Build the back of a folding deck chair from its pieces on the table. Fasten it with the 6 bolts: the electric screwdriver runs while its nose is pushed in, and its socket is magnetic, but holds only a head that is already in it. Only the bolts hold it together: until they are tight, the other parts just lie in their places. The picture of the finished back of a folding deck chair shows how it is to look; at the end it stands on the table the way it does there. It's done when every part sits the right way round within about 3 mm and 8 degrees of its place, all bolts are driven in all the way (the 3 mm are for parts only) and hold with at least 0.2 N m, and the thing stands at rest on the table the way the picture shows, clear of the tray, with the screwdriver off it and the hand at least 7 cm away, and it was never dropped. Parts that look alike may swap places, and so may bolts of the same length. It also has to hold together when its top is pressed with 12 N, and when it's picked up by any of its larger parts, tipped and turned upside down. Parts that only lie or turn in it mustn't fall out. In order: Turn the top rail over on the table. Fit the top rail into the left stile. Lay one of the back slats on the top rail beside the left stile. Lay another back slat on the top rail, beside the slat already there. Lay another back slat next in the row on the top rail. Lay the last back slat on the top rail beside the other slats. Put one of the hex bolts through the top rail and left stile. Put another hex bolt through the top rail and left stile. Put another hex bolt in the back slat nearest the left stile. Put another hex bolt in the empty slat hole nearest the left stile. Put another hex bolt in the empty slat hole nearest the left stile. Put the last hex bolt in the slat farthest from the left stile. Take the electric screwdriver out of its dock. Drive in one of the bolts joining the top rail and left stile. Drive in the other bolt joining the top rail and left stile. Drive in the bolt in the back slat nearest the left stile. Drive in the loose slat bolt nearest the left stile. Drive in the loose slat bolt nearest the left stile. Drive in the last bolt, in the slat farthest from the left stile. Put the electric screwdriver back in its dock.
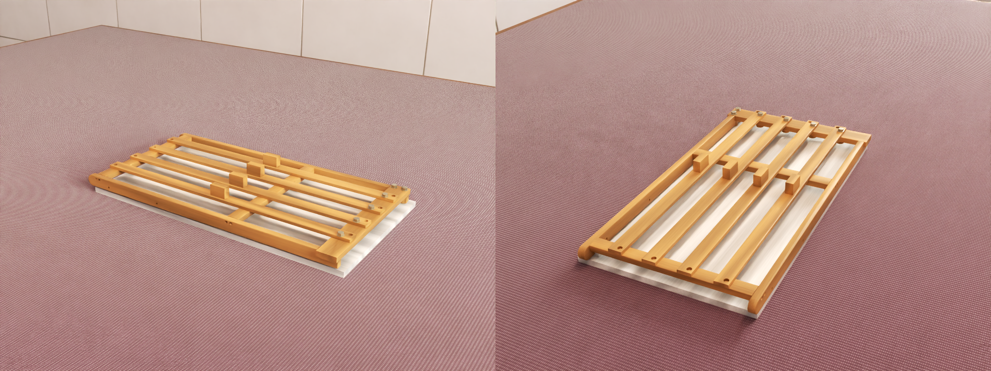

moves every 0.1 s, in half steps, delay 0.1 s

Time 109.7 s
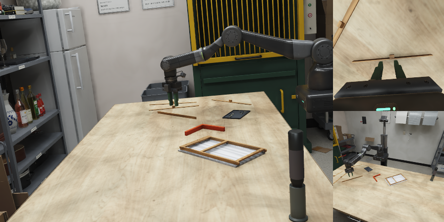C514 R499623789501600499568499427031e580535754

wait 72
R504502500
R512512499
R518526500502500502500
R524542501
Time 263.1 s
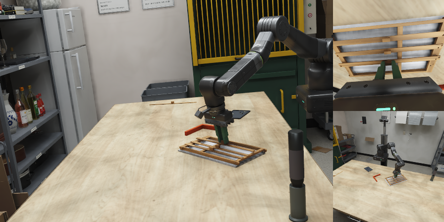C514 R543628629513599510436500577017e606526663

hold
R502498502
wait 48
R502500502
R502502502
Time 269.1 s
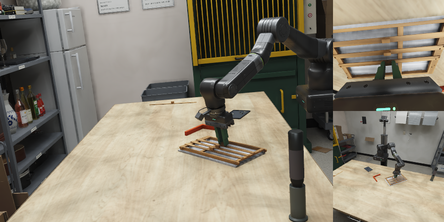C514 R543630629512599511436499577017e605527663

hold
hold
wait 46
R502502502500500500513
hold
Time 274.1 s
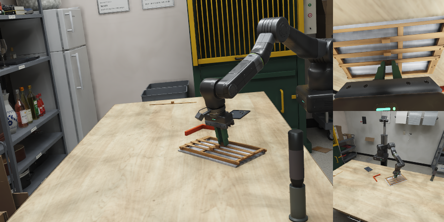C514 R543630629512599511436499577017e605527663

hold
hold
hold
R502496502
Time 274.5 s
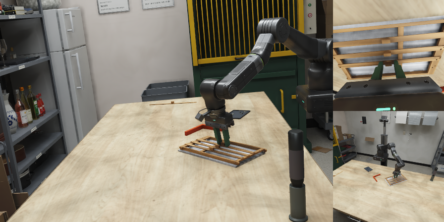C514 R543631629512599511436499577030e605528663

hold
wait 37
R502496502
R502488502
R502474502
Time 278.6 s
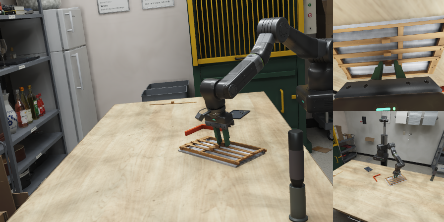C514 R543631629512599511436499577030e605527663

R502458500
R502450500
R502460502
R500476502
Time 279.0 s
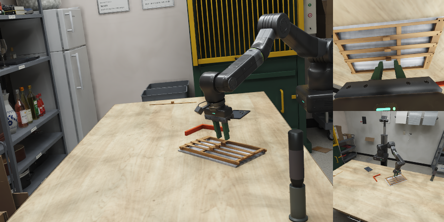C514 R543622628512599511436499577030e607522664

R500488502
R502490502
hold
R502496502
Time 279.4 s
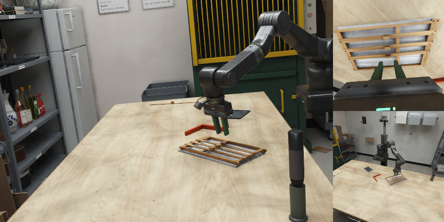C514 R543619628512599511436499577030e607521665

hold
hold
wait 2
B500497500
B500485500
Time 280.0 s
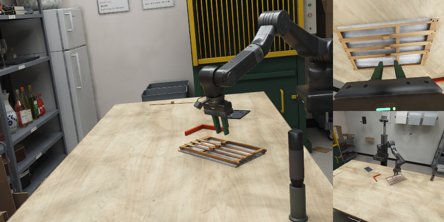C514 R543619629512599511436499577030e607521665

B500469500
B501457500
B501453501
B500456501
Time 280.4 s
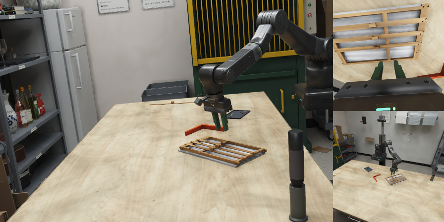C514 R544619646512599511436500577030e609520682

B500467500
B500483500
hold
hold
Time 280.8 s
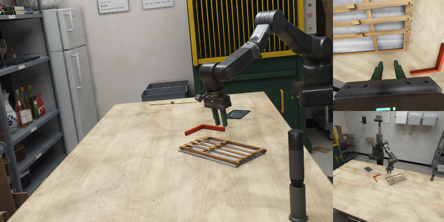C514 R545619655512599511436500577030e610521691

hold
hold
hold
hold
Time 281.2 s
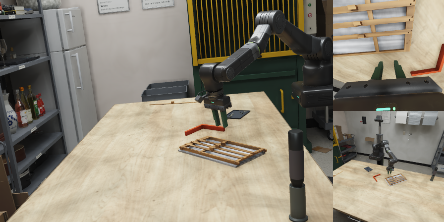C514 R545619654512599511436499577030e610521690

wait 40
R501498506500500500505
R500498518500502502500
R496498535500504504500
R487496562501508506500
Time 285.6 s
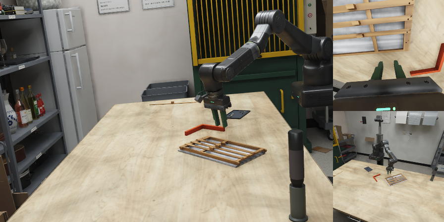C514 R545619656512599511437499577030e610520691

R481498587501510508505
R477498601501512510497
R475498605501512512500
R477500605501512512500
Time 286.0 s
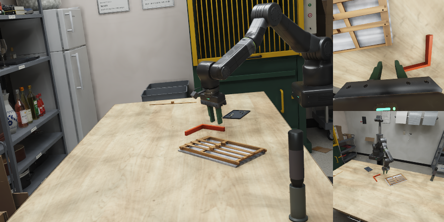C514 R541619673507599511443495582035e608512700

R479500603501512510500
R479498603501512510500
R479498603501512510500
R477498603499512512500
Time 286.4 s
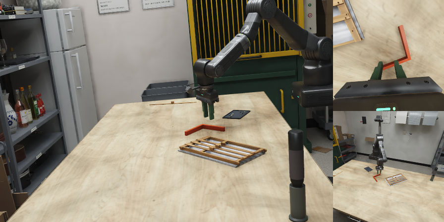C514 R535620699499599511452490587032e605503714

R477500603499514512500
R477498603501514510500
R477496603501512510500
R477496605499512512500
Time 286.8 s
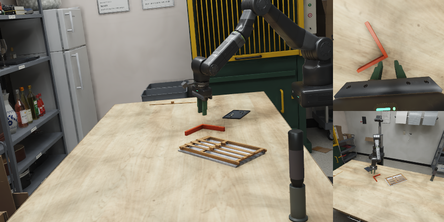C514 R529620721493599511462487592032e602500726

R480496607499512512500
R480498609499512510500
R480498609499512510500
R480498607499512510500
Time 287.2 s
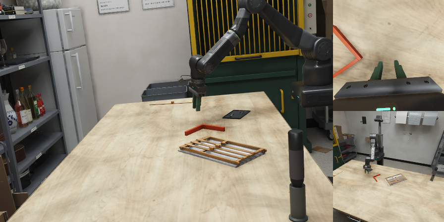C514 R524620745485598511472485595032e599498739

R479496605499512510500
R477498603497512512500
R475500603497512512500
R477500605497512510500
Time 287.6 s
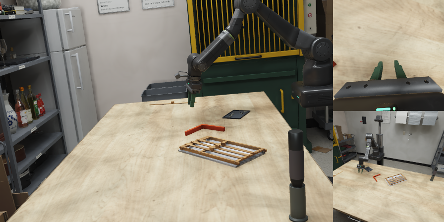C514 R519620768478597511482485597032e597499752

R479498605497514510500
R482496607497514510500
R482496607499512510500
R479498605497512512500
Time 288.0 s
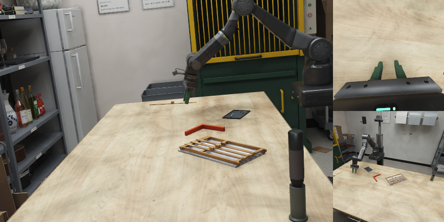C514 R514619792472595511493486599032e595502766

R477500603497512512500
R477500601497512510500
R477500601497512510500
R479498603495512511500
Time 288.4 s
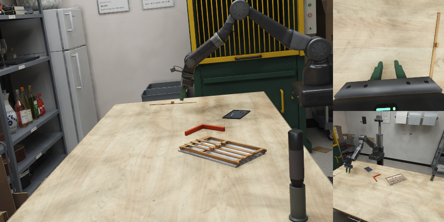C514 R509620812466593512502488599032e594506775

R479496605495510511500
R477496605495510513500
R479498605495512513500
R479498605495512511500
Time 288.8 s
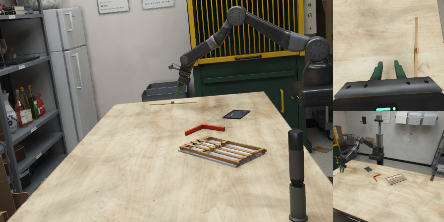C514 R504620835460591511511493599032e593514789

R479498601495512511500
R478502595497510510500
R481506583497510508500
R490510551497506506500
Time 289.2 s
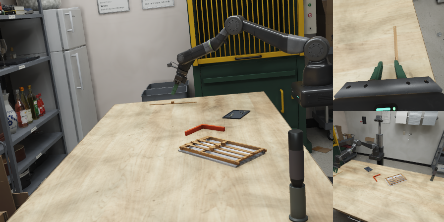C514 R499620858454588511520498598032e593526801

R496510521
R501508506
R500506500500502502500
hold
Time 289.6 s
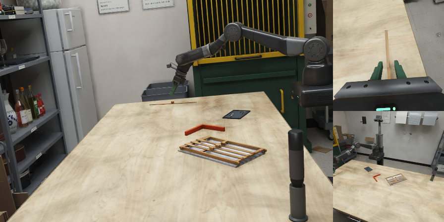C514 R497623866452587511523500597032e592534806

R502498498
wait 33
R502500498
R502510496
R502524496502500500500
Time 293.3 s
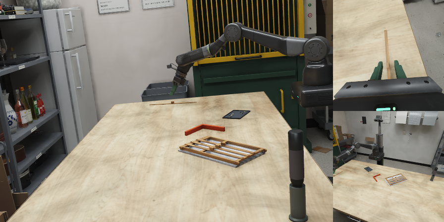C514 R497624866451587511524500597032e592535806

R503540494
R505546491
R506532495
R504516498
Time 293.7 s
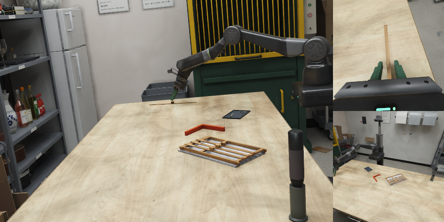C514 R497633865451587512523500597032e591539806

R502508500
R502504498
R502500498
R502498498500500500497
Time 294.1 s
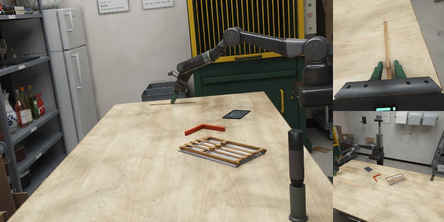C514 R498635865451587512524500597032e590540806

R502498498500500500496
R502498498500500500509
R502496500500500500497
R502496500500500500497
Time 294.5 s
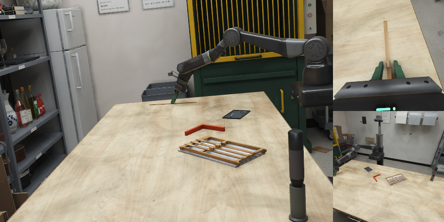C514 R498635865451587512523500597028e590540806

R502498498
hold
R502498498500500500497
hold
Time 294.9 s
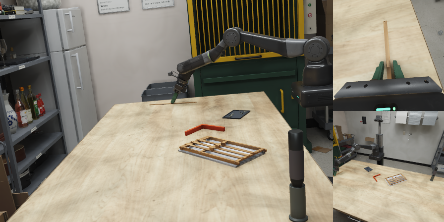C514 R498635865452587512524500597022e590540806

R502496498502500500497
hold
R500498498500500502497
hold
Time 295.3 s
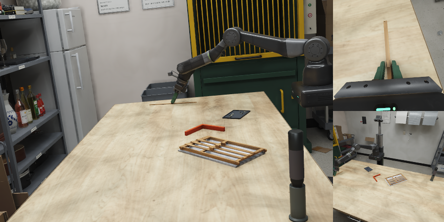C514 R498635865452587512523499597016e590540806

R502498500500500500497
R502496498
R502496498500500500497
hold
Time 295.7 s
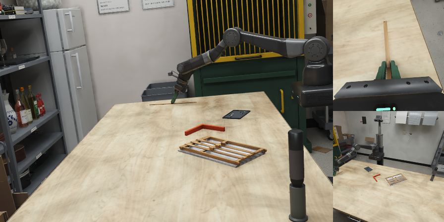C514 R498635865451587512524500597010e590540806

R502498498500500500497
hold
hold
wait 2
R502498498500500500496
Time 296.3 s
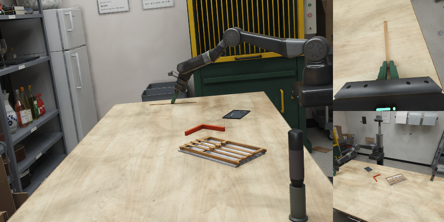C514 R498635865451587512524500597007e590540806

R502498498500500500497
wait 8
R504498498
R516498496
R530496495
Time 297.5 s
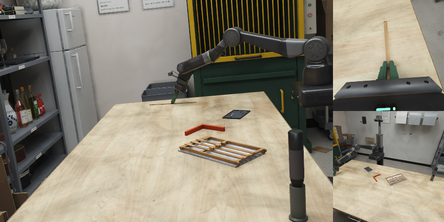C514 R498635865451587512523500597007e591539806

R542496493
R546496493
R547498493
R550498495
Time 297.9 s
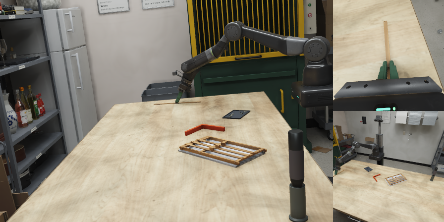C514 R506635864451587512524500597007e593532807

R550498495
R548498495
R536498496
R524498497
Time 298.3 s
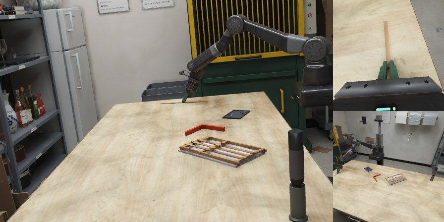C514 R516635863451586512524500597007e597523807

R516498496
R512498497
hold
hold
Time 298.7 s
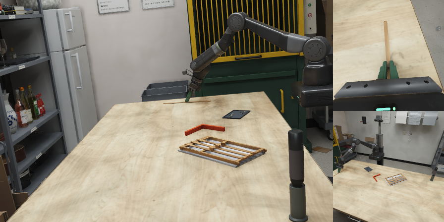C514 R520635862451587512524500597007e598521808

hold
hold
R502496498500500500525
hold
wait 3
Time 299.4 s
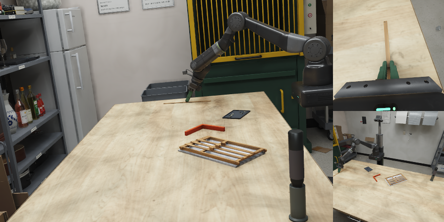C514 R520635862451587512524500597030e598521808

hold
hold
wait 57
R502488500500502500500
R502476500498506498500
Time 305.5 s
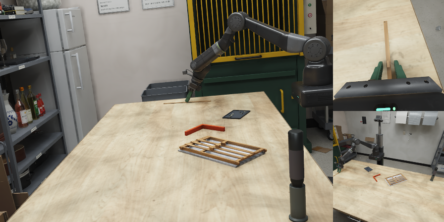C514 R520634863452587512524500597032e599520808

R502470498494516497500
R502474496489526493503
R502480498485530494500
R502486500485532494500
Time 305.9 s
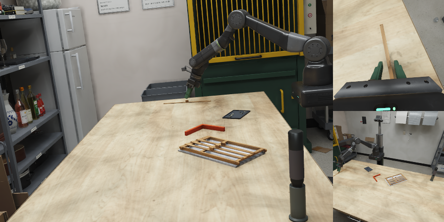C514 R520629862457589513538505593032e599518806

R502488500487534491497
R500490496489534491500
R500490498489532493500
R502492498489532493496
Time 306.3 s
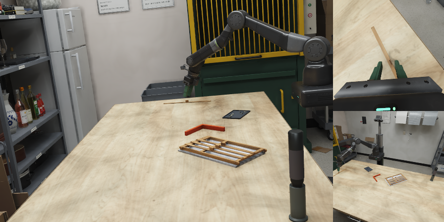C514 R520627862466593514560511579035e598518805

R502492500491534493509
R502492498491534493500
R502490498491534493500
R502490498493534493497
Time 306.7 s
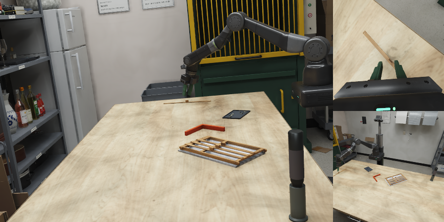C514 R520626862475596514579512560034e596520804

R502490498493534493500
R502490498493536493500
R504490498495536492509
R504490498497534494500
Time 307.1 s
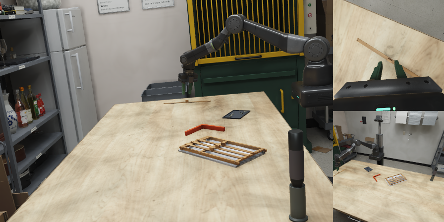C514 R520624862486598515594509532030e594524803

R502490498497534494500
R502490496497536492497
R502490498499536492500
R500490498499534494500
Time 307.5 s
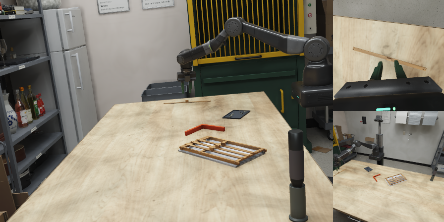C514 R520622862495599516600504505033e592528802

R502492498499534494496
R502498500501536494500
R502504500502528496500
R502512498502516498500
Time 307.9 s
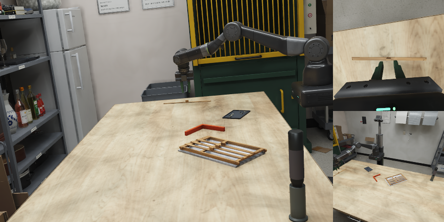C514 R520621862503599516598500482029e590533801

R502510498502508498500
R502506498
R502502498500502500504
hold
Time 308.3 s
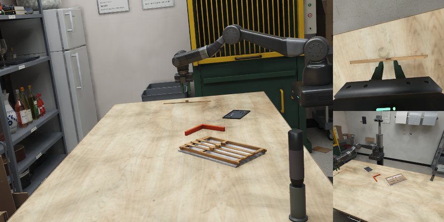C514 R520624862505598517597499476029e589537801

hold
R502498498500498500497
hold
hold
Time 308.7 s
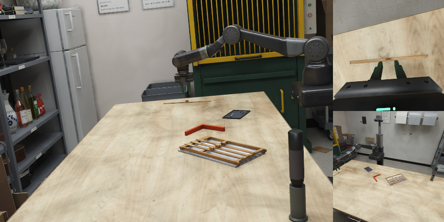C514 R520624862505599516597499477033e589537801

R502496498500500500496
hold
hold
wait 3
R502498500500500502504
